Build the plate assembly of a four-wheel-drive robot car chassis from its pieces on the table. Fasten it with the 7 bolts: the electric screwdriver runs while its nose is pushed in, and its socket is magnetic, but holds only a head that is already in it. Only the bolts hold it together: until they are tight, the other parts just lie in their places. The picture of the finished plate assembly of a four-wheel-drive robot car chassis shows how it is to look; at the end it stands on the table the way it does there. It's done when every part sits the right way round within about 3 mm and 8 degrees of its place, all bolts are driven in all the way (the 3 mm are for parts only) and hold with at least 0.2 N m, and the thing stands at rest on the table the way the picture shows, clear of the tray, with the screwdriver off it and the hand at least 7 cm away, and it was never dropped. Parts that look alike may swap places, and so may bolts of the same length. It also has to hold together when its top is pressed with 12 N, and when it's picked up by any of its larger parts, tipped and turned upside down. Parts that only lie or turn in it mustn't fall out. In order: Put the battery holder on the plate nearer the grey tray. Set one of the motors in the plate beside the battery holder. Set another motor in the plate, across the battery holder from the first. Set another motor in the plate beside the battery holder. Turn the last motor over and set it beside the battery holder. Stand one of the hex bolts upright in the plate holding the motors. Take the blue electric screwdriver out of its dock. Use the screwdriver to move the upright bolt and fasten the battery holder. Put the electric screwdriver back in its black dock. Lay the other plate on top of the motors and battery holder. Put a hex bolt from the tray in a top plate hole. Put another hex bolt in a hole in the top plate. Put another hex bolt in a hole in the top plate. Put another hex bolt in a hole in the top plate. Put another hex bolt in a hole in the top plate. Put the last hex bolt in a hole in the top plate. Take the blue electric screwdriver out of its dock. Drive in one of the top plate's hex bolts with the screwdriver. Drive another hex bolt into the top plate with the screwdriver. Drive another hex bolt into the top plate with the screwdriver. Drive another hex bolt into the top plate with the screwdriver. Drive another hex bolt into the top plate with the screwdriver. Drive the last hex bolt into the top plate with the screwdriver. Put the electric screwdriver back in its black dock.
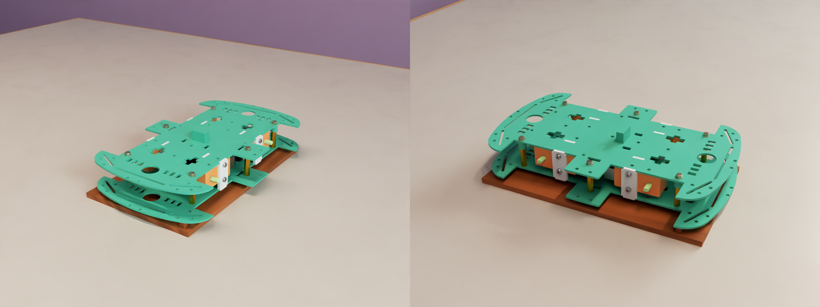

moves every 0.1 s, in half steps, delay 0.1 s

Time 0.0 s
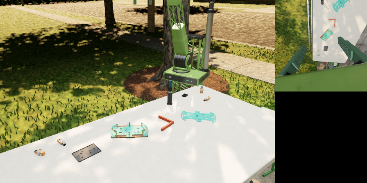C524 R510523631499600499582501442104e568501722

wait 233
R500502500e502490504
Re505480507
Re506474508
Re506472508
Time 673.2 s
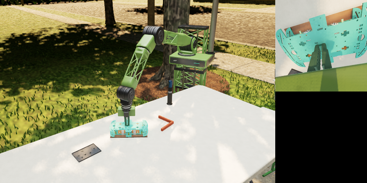C524 R481713574500600501600500499007e528574647

hold
hold
R500502497
hold
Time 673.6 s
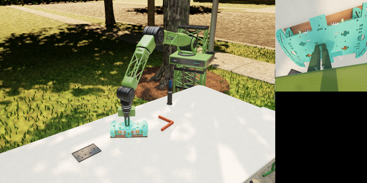C524 R481713574500600502600500499007e528574647

R500502497
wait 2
R500502500
R502502501
hold
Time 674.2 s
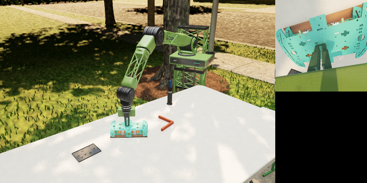C524 R481713574500600502600500499007e528574647

hold
R499502502
hold
hold
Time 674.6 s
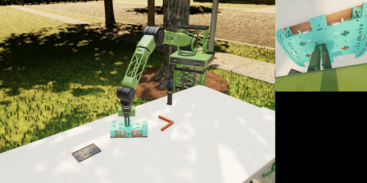C524 R481713574500600502600500499007e528574647

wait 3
R500502500
hold
R500502500500500500514
R500502500500500500503
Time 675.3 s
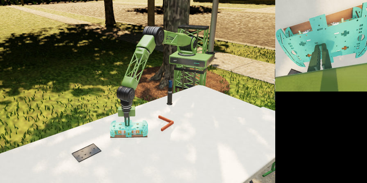C524 R481713574500600501600500499007e528574647

R500500500
hold
R498498499
R497500500
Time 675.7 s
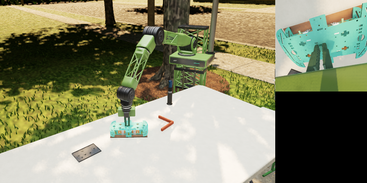C524 R481713574500600501600500499010e528574647

hold
R500500500
R501500498
R503500500
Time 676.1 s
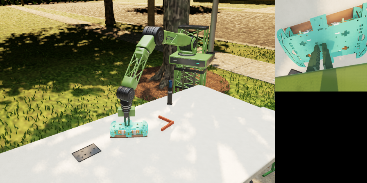C524 R481713574500600501600500499010e528574647

R503500500
R503500497
R503500497
hold
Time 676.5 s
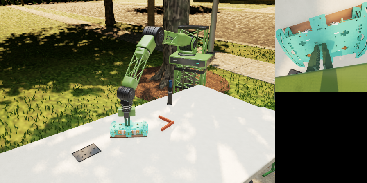C524 R481713574500600501600500499010e528574647

R497500500
hold
R499500502
R499500502
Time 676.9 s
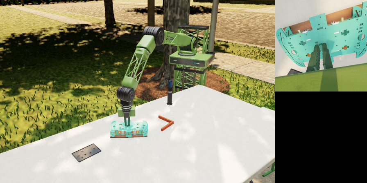C524 R481713574500600501600500499010e528574647

R496500502
R499500502
R504500501
hold
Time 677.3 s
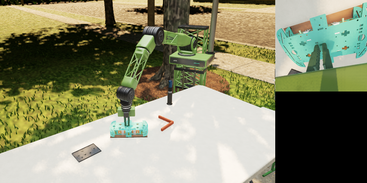C524 R481713574500600501600500499010e528574647

hold
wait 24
R497500500
hold
R497500500
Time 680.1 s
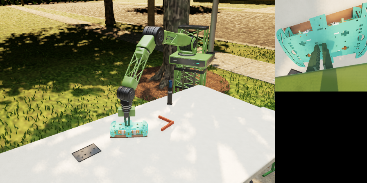C524 R481713574500600501600500499010e528574647

R500500500
R503502500
hold
R503500500
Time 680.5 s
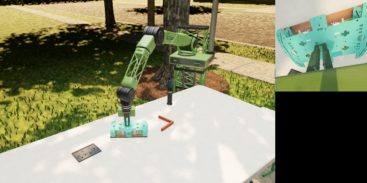C524 R481713574500600501600500499010e528574647

hold
R502500501
R500500503
R499500502
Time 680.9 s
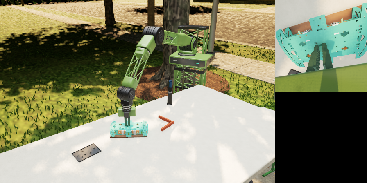C524 R481713574500600501600500499010e528574647

R496500499
hold
R498500499
R498498499
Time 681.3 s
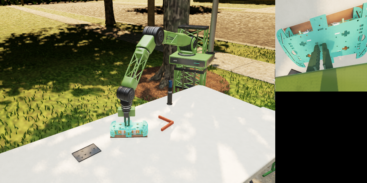C524 R481713574500600501600500499010e528574647

R500500500
R503500500
hold
R503500500
hold
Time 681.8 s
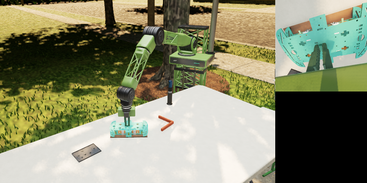C524 R481713574500600501600500499010e528574647

hold
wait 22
R500500500500500500503
R498500499497502500500
R497500497497502500487
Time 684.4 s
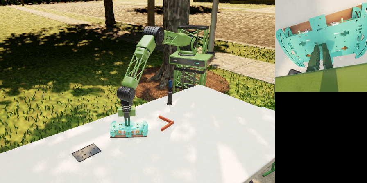C524 R481713574500600501600500499013e528574647

R498500499
hold
hold
hold
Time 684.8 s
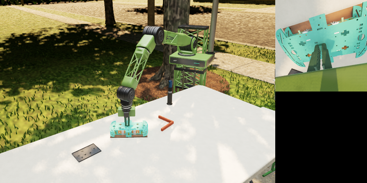C524 R481713574500600500600500498007e528574647

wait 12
R500496500
R500494500
R500492500
R500494500
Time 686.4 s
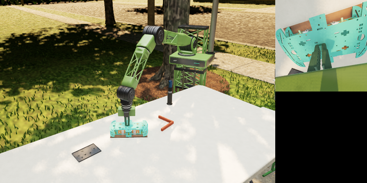C524 R481712574500600500600500498007e528573647

hold
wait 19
R500502500
R500502500503500500500
R500504497
